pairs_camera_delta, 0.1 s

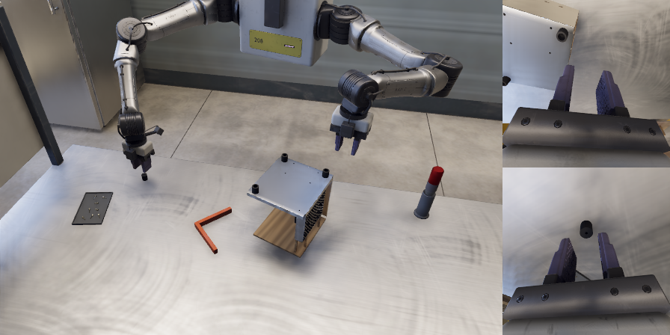R -388 -8 1412, 0 77 63, 89 28 -35, 33. L 258 -58 1070, 0 77 64, 89 29 -35, 33. Base. Camera 960, -1 -77 -64

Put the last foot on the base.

R: position x=+0 y=+5 z=+4 rotation rx=+0.1 ry=+0.1 rz=-0.2 | base forward=+0 left=+0 turn_left=+0.0
